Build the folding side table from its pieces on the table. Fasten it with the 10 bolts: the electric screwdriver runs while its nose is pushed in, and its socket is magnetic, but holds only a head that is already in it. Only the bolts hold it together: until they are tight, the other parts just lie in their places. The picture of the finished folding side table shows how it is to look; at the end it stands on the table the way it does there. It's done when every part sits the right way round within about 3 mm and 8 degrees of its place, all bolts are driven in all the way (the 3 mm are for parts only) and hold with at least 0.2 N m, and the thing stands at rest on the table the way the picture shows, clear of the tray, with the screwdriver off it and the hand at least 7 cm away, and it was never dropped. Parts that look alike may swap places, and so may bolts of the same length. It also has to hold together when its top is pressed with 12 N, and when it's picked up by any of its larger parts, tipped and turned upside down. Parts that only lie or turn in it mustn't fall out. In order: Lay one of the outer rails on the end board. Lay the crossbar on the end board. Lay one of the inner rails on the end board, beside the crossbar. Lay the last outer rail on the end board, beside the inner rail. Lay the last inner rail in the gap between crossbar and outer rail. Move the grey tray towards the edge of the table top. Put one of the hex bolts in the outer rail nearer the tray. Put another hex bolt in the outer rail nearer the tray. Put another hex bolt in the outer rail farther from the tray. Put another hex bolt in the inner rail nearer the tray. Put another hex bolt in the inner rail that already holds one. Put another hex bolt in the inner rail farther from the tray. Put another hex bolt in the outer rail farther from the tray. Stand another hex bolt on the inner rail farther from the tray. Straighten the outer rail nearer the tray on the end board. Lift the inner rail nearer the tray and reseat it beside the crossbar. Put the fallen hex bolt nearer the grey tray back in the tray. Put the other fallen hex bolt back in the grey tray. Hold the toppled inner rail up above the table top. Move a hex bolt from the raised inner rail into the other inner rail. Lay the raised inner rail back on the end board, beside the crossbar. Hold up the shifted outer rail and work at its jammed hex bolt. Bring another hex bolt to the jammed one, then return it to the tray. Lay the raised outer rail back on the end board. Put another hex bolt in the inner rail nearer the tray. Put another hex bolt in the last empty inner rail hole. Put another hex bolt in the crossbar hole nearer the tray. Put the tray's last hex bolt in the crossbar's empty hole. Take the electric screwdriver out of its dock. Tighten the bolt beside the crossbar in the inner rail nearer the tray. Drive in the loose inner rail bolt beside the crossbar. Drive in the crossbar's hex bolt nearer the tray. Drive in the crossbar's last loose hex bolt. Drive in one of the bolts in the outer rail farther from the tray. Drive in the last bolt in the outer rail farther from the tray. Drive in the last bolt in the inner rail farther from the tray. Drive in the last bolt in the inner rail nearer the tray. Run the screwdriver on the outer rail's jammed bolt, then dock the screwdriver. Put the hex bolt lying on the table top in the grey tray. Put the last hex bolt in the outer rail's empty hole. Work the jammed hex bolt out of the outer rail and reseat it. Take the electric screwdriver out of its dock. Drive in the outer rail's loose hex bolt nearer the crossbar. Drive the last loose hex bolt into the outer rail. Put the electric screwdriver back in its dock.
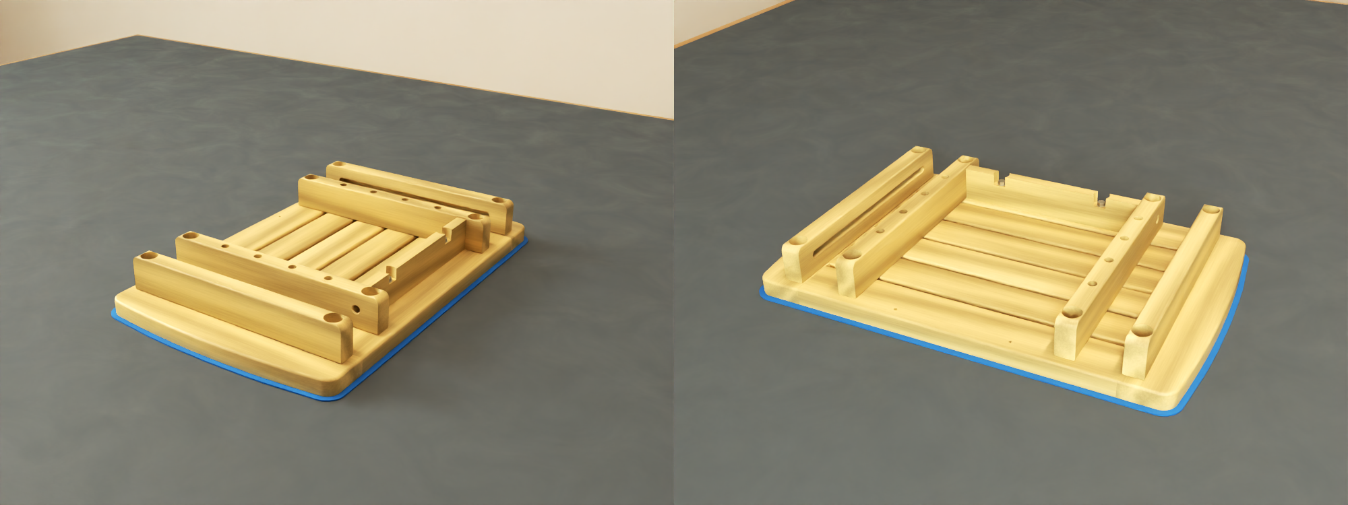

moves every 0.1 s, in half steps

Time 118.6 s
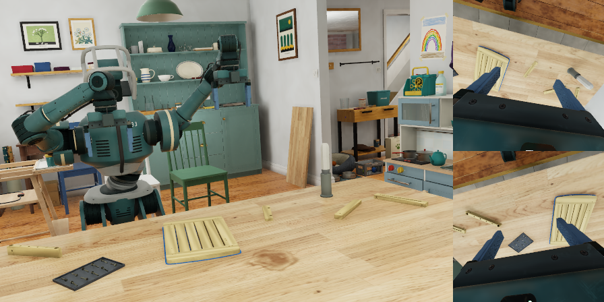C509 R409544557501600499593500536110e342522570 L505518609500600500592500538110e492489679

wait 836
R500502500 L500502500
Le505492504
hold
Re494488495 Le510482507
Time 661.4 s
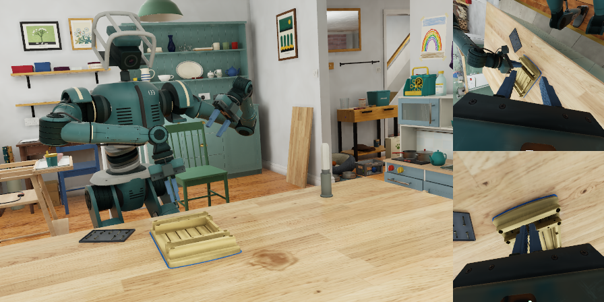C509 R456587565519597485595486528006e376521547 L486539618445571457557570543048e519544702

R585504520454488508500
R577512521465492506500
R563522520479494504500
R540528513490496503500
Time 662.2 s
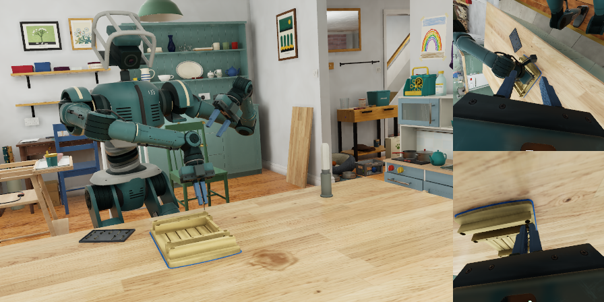C509 R475593571516590460593499537006e402522559 L486539618445571457557570543048e519544702

hold
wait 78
R500502500
R500504500501500498500
R499508502
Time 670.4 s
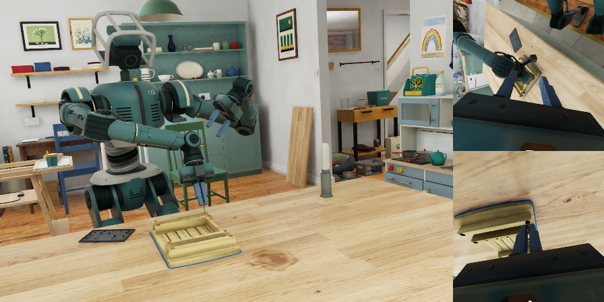C509 R475594571517591461593499537006e402523559 L486539618445571457557570543048e519544702

R499510502501500498500
R500512500
R501510498
R500510500
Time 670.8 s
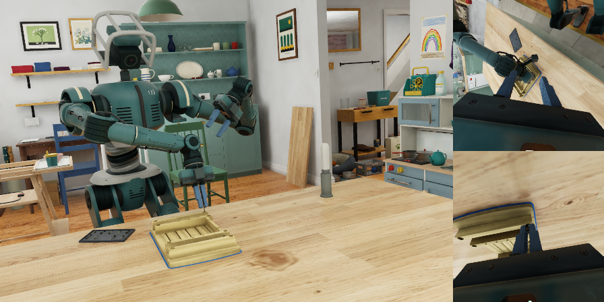C509 R475596571517591461593498537006e402524559 L486539618445571457557570543048e519544702

R500508500
R501506498
R500504497
R498504499
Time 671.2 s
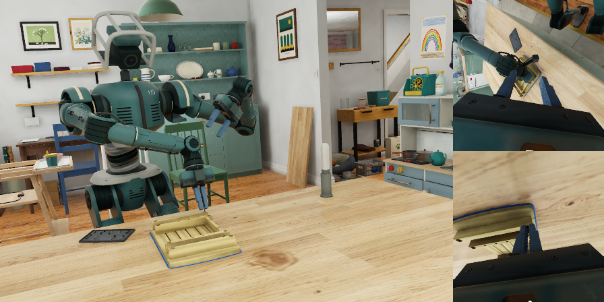C509 R475597570517591461593498537006e402525559 L486539618445571457557570543048e519544702

R499502502
hold
hold
R500502500
R501502498
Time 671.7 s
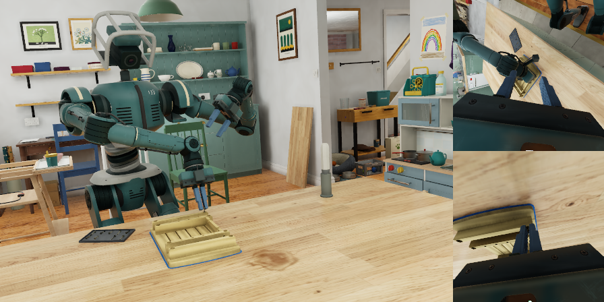C509 R475598571517591461593498537006e402525560 L486539618445571457557570543048e519544702

hold
R500502500
hold
R500504500
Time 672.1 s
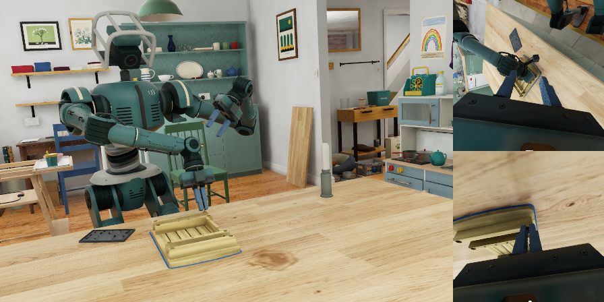C509 R475598570517591461593498537006e402525560 L486539618445571457557570543048e519544702

R500504500
hold
hold
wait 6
R500500500500500500514
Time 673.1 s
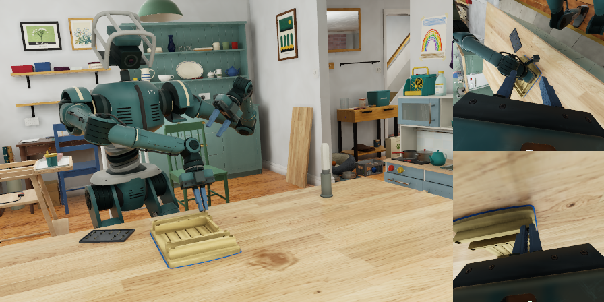C509 R475599570517591461593498537006e402525560 L486539618445571457557570543048e519544702

R500500500500500500504
hold
hold
hold
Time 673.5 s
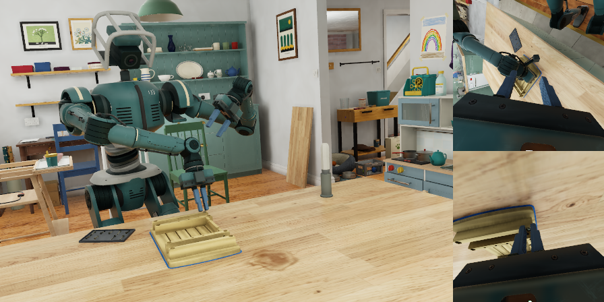C509 R475599570517591461593498537010e402525560 L486539618445571457557570543048e519544702

hold
hold
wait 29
R500492500
R503476500
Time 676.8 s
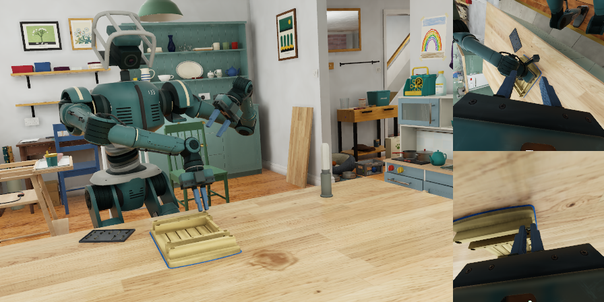C509 R475598571517591461593498537010e402525560 L486539618445571457557570543048e519544702

R494458498503502500500
R473442492511504498500
R449444484525506497500
R427466474538508496500
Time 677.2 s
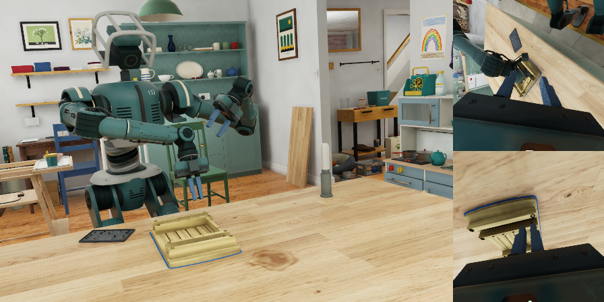C509 R471589569518593466593495535010e394520554 L486539618444571457557570543048e519544702

R412488471548510496500
R403498469552512497500
R402504471554512501500
R403508469556512502500
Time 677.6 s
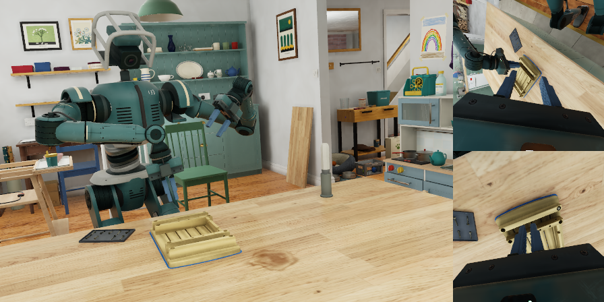C509 R449586562518598504596482522010e367522546 L486539618445571457557570543048e519544702

R403508469555512504500
R401508468555512507500
R403508466554512508500
R404512467554510511500
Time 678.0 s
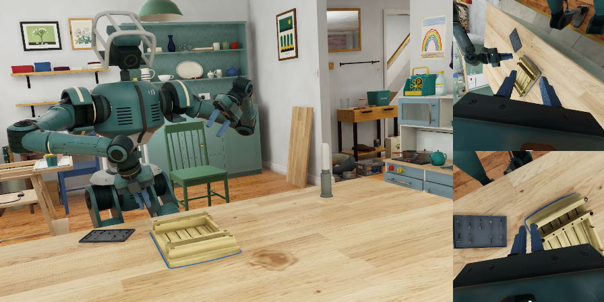C509 R428588555516590541598480505010e347526547 L486539618445571457557570543048e519544702

R406514471554508511500
R406518471555508514500
R407522470552506514500
R409526468548504516500
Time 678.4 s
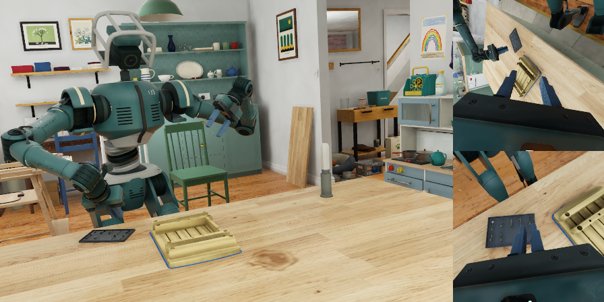C509 R408591548512568572599490493010e343532549 L486539618445571457557570543048e519544702

R415528470539502515500
R425534473527502511500
R441536478517500508500
R464534485
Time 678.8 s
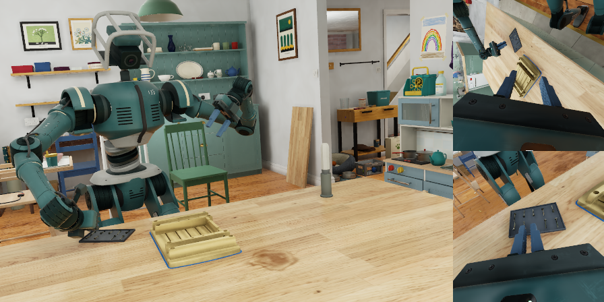C509 R392598542509551586599500490010e348538550 L486539618445571457557570543048e519544702

R483524492
R495512496
hold
hold
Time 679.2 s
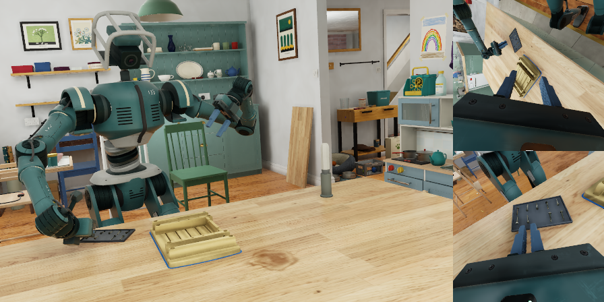C509 R390601540508551586600501490010e351540551 L486539618445571457557570543048e519544702

hold
hold
hold
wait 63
R499502514
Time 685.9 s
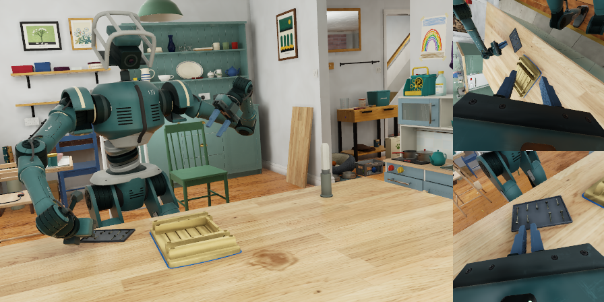C509 R390601540508551586600501491010e351540550 L486539618445571457557570543048e519544702

R497508530500502500500
R498512539
R501514538
R504516531
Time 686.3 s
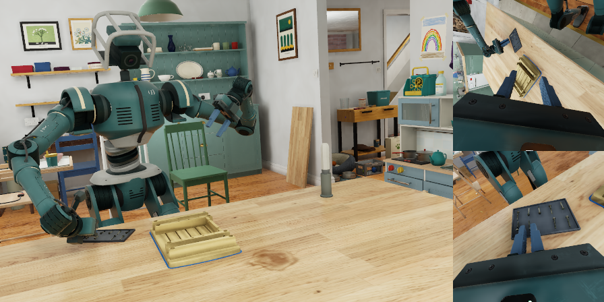C509 R389604548508551586599501490010e343540552 L486539618445571457557570543048e519544702

R503516522
R502512514
R501510506
R500508503
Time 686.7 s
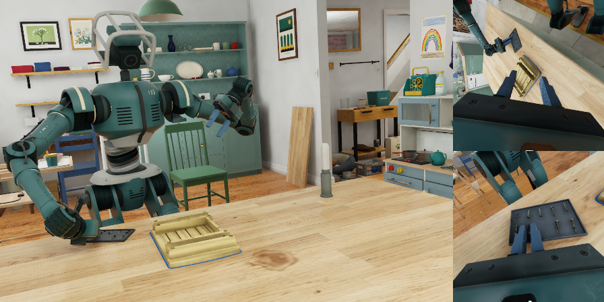C509 R390607551508551586599501490010e342541552 L486539618445571457557570543048e519544702

R500506500
R500504500
hold
R500504500500500500490
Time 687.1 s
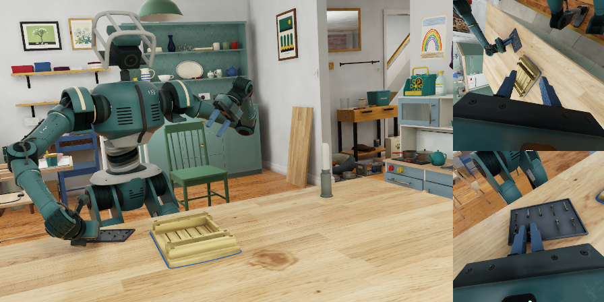C509 R390607551508551586599501490010e342541552 L486539618445571457557570543048e519544702

hold
hold
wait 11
R500502500
R500494500
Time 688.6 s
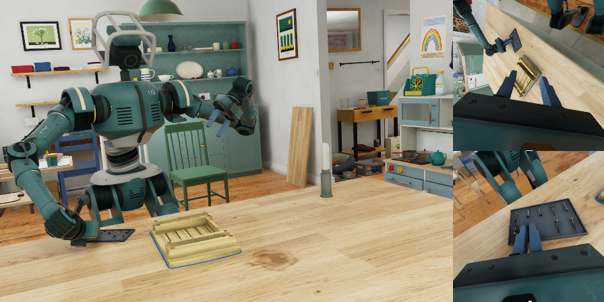C509 R390607551509550586599501490006e343541552 L486539618445571457557570543048e519544702

R502482501e488482493
R504466501492500497500
R510456503482498494500
R523456503468498489500
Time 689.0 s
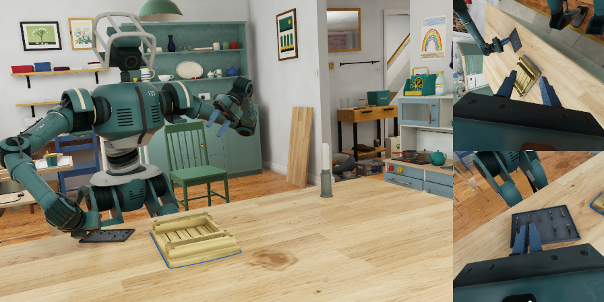C509 R391601552509556582600498490006e337536551 L486539618445571457557570543048e520545701

R538462503457496487500
R548468503451494485500
R553474503448492486500
R552478504447492487500
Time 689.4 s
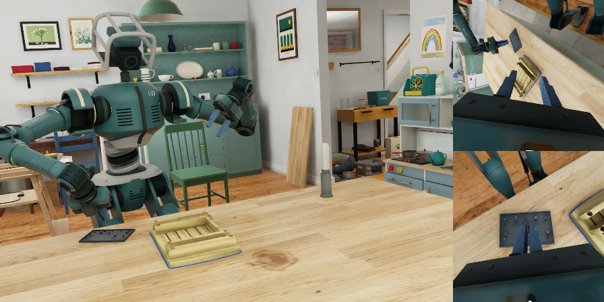C509 R401594552513580559599485498006e329528552 L486539618445571457557570543048e520545701

R554480506446490489500
R555484504444490490500
R556486502446488492500
R556488502446488494500
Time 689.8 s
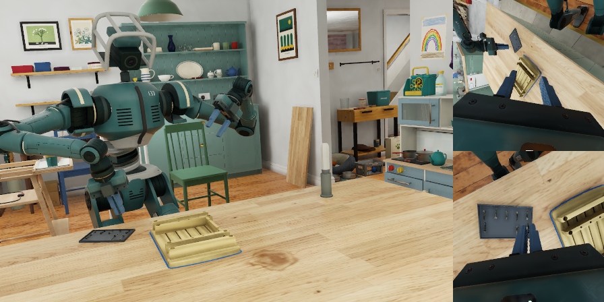C509 R412590553517596523597480513006e330525551 L486539618445571457557570543048e520545701

R556490502447488497500
R560492503446488499500
R560494503446488502500
R558500506449488504500e588500484
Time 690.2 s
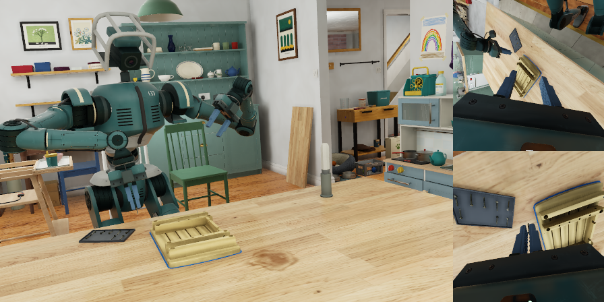C509 R425588555517597486595487529006e343525547 L486539618445571457557570543048e520545701

R554506506454490505500
R547516508465492503500
R538524506476494502500
R520526503
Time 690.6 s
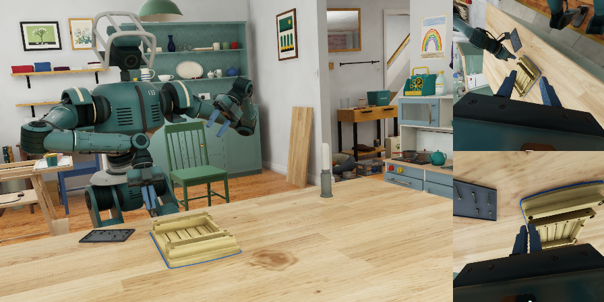C509 R435591556517591461593499537006e360527546 L486539618445571457557570543048e519544702

R509522502497500500500
R502512501
hold
hold
hold
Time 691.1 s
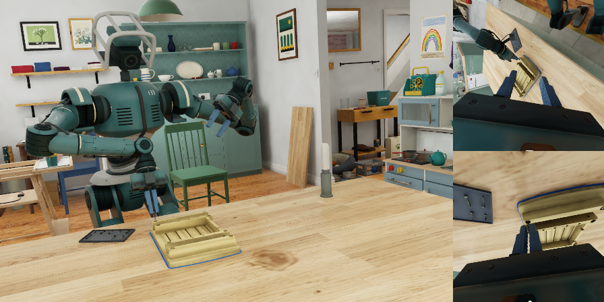C509 R437593557517590460593499537006e362528547 L486539618445571457557570543048e519544702

hold
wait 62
R501504498501500498500
R501506498
R501508498501500498500
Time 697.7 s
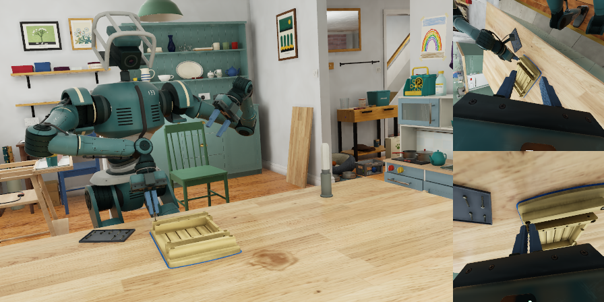C509 R437594556517590461593498537006e361529547 L486539618445571457557570543048e519544702

R500510500
R498510499
R501510498
R501508498
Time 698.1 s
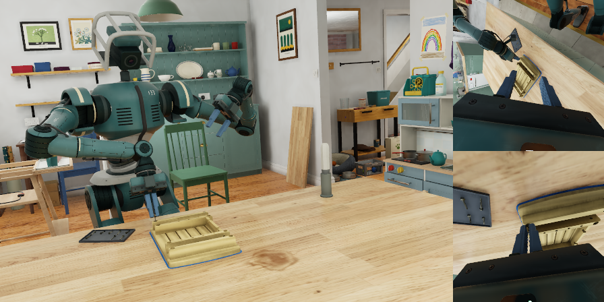C509 R437596556517590461593498537006e361530547 L486539618445571457557570543048e519544702

R500506500
R500506500
hold
R499502502
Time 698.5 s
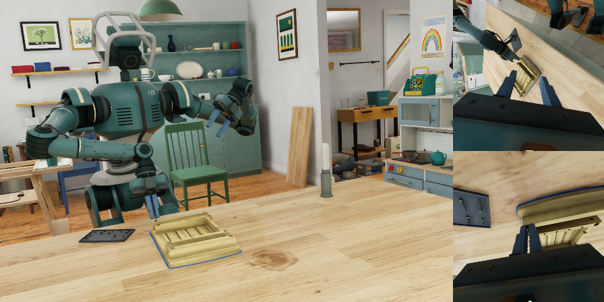C509 R437597556518590461593498537006e361530547 L486539618445571457557570543048e519544702

hold
hold
R498502499
hold
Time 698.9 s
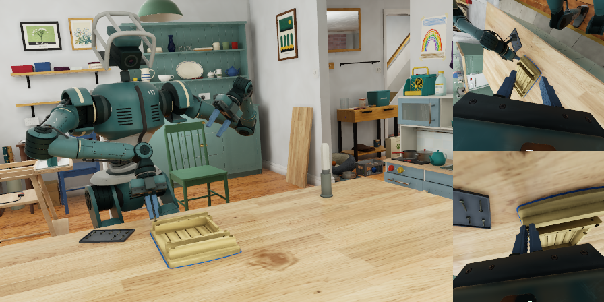C509 R437598556518590461593498537006e361530547 L486539618445571457557570543048e519544702

R501500498
R503502500
R502504501
R499504502
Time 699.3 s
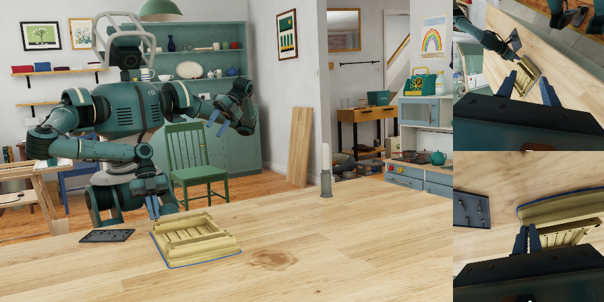C509 R437598556518590461593498537006e361531547 L486539618445571457557570543048e519544702

R499504502
hold
hold
hold
hold
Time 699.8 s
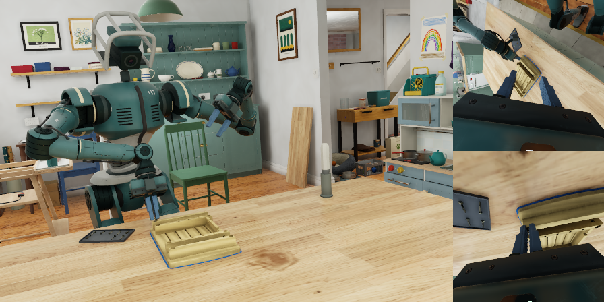C509 R437599556518590461593498537006e361531547 L486539618445571457557570543048e519544702

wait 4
R500500500500500500515
R500500500500500500504
hold
hold
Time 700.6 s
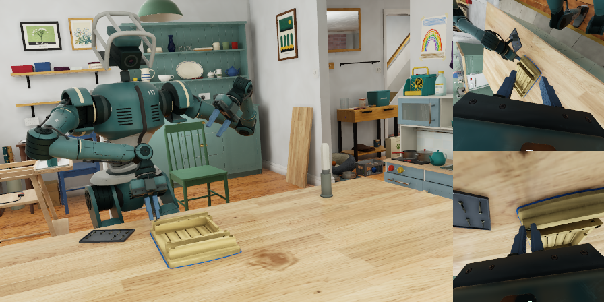C509 R437599556518590461593498537010e361531547 L486539618445571457557570543048e519544702

hold
hold
hold
hold
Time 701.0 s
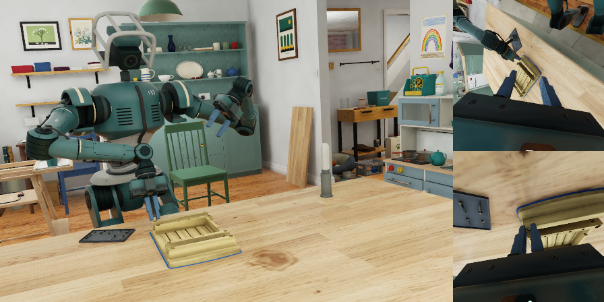C509 R437599556518590461593498537010e361531547 L486539618445571457557570543048e519544702

hold
hold
hold
hold
